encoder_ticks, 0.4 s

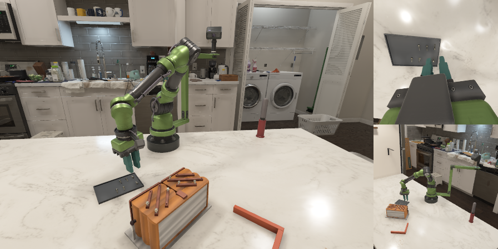R joints 7 39 -71 123 23 70 57, 138 -282 66, -5 12 -99, -1 99 12, 20. Camera 634 -599 417, -59 74 -33, 78 62 0
2124,2493,1243,3442,2314,2843,2702,20

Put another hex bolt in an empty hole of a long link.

2188,2540,1275,3476,2447,2819,2749,20
